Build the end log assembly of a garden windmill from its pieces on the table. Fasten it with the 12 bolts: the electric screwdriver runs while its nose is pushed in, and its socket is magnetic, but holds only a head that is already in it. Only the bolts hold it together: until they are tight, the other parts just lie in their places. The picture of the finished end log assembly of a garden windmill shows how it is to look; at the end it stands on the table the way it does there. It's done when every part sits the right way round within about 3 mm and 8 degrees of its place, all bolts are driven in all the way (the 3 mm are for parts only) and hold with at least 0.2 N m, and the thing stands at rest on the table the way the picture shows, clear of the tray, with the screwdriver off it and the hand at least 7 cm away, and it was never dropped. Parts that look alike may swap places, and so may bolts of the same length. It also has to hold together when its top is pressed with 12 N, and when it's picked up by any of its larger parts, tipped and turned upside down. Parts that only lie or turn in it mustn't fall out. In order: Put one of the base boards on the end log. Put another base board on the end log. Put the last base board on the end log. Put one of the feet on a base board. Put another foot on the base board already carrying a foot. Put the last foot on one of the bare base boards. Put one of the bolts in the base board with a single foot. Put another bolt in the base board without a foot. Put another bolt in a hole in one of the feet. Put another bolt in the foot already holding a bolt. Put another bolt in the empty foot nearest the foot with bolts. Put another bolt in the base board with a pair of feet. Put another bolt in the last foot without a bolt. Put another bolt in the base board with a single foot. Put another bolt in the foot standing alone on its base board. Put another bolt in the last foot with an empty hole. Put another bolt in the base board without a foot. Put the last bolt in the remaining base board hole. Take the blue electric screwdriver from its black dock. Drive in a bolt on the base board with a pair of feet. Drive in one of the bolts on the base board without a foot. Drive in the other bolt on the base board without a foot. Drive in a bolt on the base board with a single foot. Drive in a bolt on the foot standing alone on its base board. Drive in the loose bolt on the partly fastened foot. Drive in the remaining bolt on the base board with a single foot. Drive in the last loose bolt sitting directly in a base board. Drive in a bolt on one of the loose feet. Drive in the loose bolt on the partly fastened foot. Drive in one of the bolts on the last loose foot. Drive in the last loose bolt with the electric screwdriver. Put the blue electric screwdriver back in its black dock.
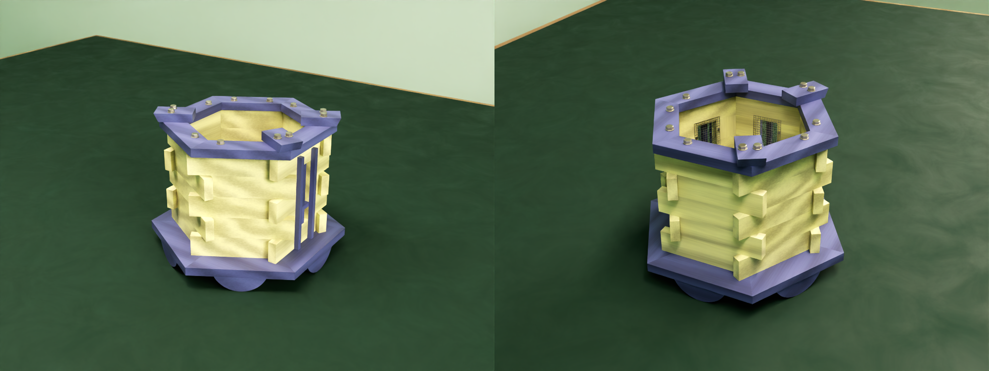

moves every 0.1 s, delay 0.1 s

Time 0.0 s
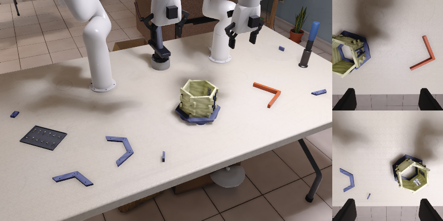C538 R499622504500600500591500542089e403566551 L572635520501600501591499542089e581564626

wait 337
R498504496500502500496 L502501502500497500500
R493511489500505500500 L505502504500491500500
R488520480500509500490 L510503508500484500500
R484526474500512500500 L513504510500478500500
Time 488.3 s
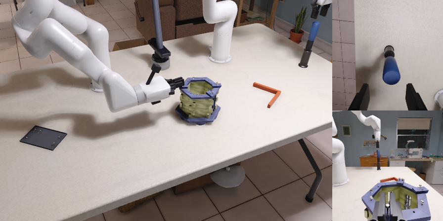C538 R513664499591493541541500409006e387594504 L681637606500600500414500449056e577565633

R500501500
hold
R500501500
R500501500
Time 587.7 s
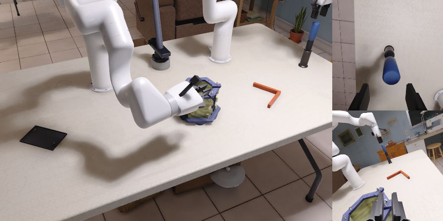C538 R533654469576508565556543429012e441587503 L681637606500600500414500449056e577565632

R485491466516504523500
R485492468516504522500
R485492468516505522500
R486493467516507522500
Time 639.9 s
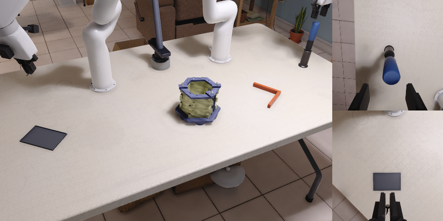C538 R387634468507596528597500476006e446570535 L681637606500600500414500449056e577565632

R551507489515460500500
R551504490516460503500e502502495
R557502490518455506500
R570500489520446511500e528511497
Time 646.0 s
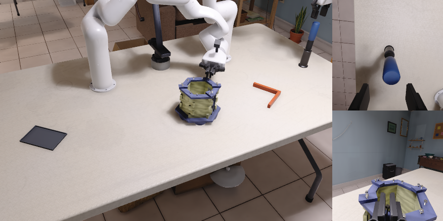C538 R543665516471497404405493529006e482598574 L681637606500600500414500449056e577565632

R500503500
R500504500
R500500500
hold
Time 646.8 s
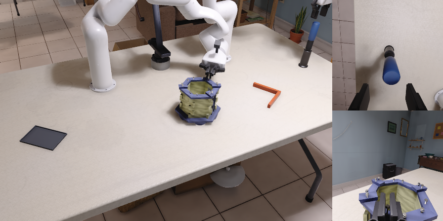C538 R543666516471497404405493529006e482599574 L681637606500600500414500449056e577565632

hold
hold
hold
hold
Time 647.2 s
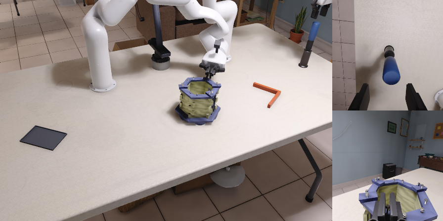C538 R543666516471497404405493529006e482599574 L681637606500600500414500449056e577565632

hold
hold
hold
hold
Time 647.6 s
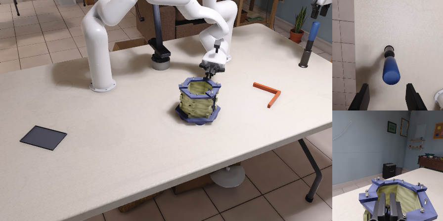C538 R543666516471497404405493529006e482599574 L681637606500600500414500449056e577565632

hold
hold
hold
hold
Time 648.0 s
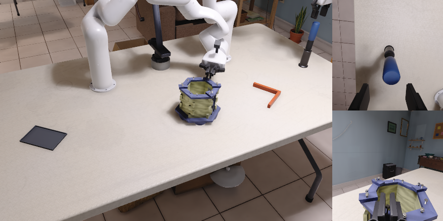C538 R543666516471497404405493529006e482599574 L681637606500600500414500449056e577565632

hold
hold
hold
hold
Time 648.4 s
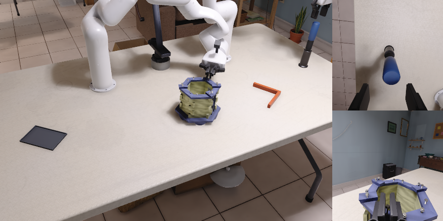C538 R543666516471497404405493529006e482599574 L681637606500600500414500449056e577565632

hold
hold
R500501500
hold
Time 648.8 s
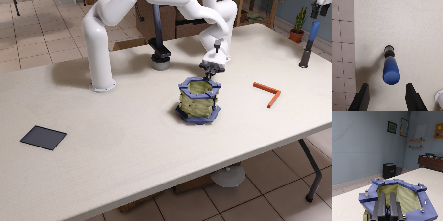C538 R543666516471497404405493529006e482599574 L681637606500600500414500449056e577565632

R501502500
hold
hold
hold
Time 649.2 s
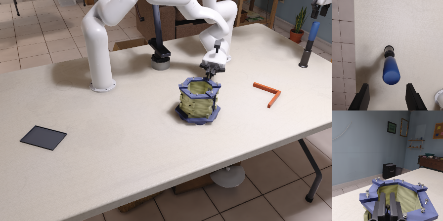C538 R543666516471497404405493530006e482599574 L681637606500600500414500449056e577565632

hold
R500501500
hold
hold
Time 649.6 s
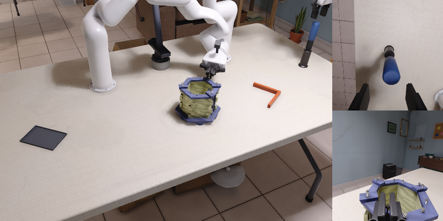C538 R543666516471497404405493530006e482599574 L681637606500600500414500449056e577565632

hold
hold
hold
hold
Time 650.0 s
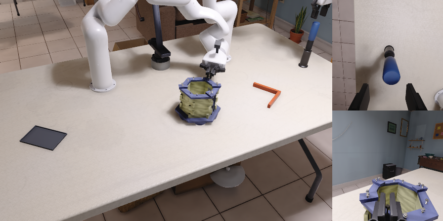C538 R543666516471497404405493530006e482599574 L681637606500600500414500449056e577565632

hold
hold
hold
hold
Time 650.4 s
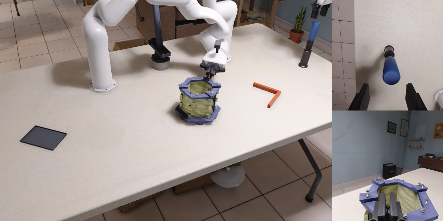C538 R543666516471497404405493530006e482599574 L681637606500600500414500449056e577565632

hold
hold
hold
hold
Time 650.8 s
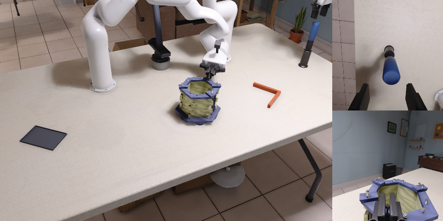C538 R543666516471497404405493529006e482599574 L681637606500600500414500449056e577565632

hold
hold
hold
hold
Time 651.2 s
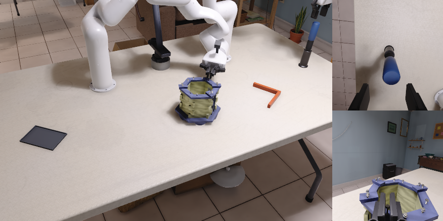C538 R543666516471497404405493529006e482599574 L681637606500600500414500449056e577565632

hold
hold
hold
R499501500
hold
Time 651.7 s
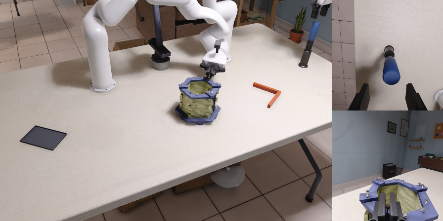C538 R543666516471497404405493529006e482599574 L681637606500600500414500449056e577565632

hold
R499501500
hold
R499500500
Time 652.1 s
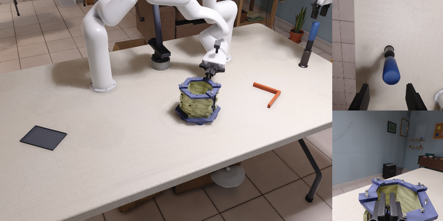C538 R543666516471497404405493529006e482599574 L681637606500600500414500449056e577565632

R499500500
hold
R499501500
R499501500
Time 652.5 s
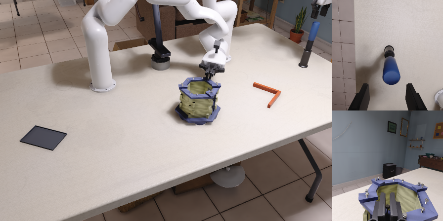C538 R543666516471498404405493529006e482599574 L681637606500600500414500449056e577565632

R499502500
R500502500
hold
hold
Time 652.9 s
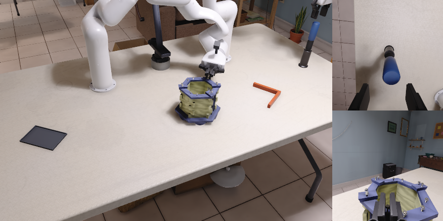C538 R543667516471497404405493529006e482599574 L681637606500600500414500449056e577565632

hold
hold
hold
hold
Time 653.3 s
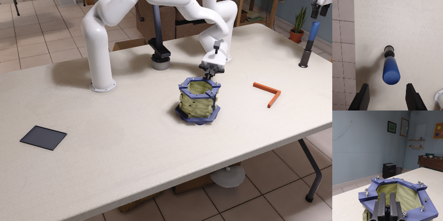C538 R543667516471497404405493529006e482599574 L681637606500600500414500449056e577565632

hold
hold
hold
hold
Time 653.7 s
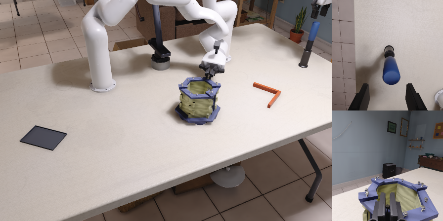C538 R543667516471497404405493529006e482599574 L681637606500600500414500449056e577565632

hold
hold
hold
hold
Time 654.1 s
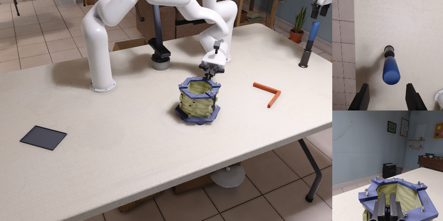C538 R543667516471497404405493529006e482599574 L681637606500600500414500449056e577565632

hold
hold
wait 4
R500500500500499500514
R500500500500499500506
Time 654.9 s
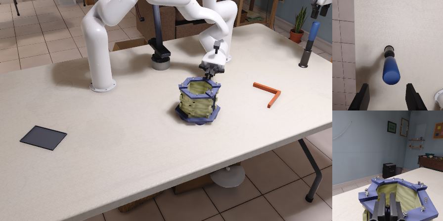C538 R543667516471497404405493529006e482599574 L681637606500600500414500449056e577565632

hold
hold
hold
hold
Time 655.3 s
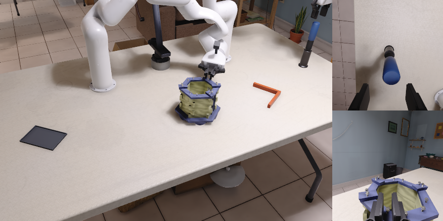C538 R543667516471497404404493529012e482599574 L681637606500600500414500449056e577565632

hold
hold
hold
hold
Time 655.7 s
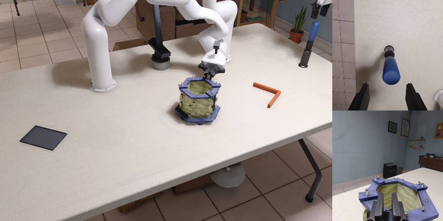C538 R543667516471497404404493529012e482599574 L681637606500600500414500449056e577565632

hold
hold
hold
hold
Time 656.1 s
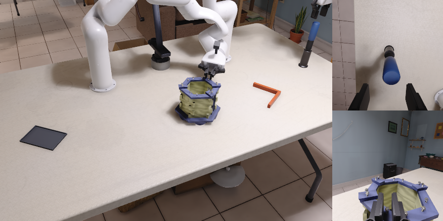C538 R543667516471497404404493529012e482599574 L681637606500600500414500449056e577565632

hold
hold
hold
hold
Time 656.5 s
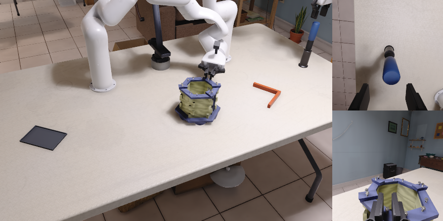C538 R543667516471497404404493529012e482599574 L681637606500600500414500449056e577565632

hold
hold
hold
hold
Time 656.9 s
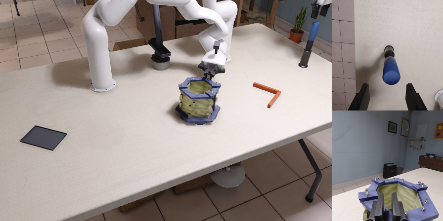C538 R543667516471497404404493529012e482599574 L681637606500600500414500449056e577565632

hold
hold
hold
hold
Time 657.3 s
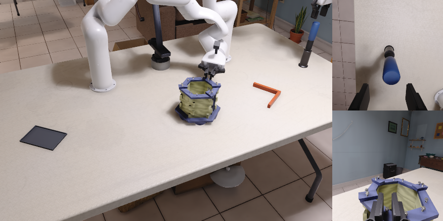C538 R543667516471497404404493529012e482599574 L681637606500600500414500449056e577565632

hold
hold
hold
hold
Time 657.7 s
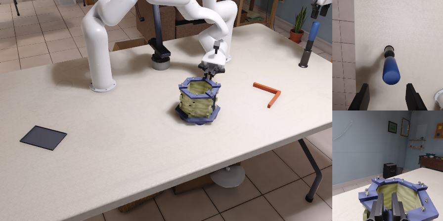C538 R543667516471497404404493529012e482599574 L681637606500600500414500449056e577565632

hold
hold
hold
hold
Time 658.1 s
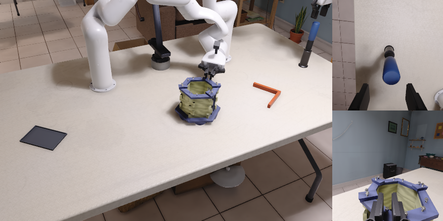C538 R543667516471497404404493529012e482599574 L681637606500600500414500449056e577565632

hold
hold
hold
hold
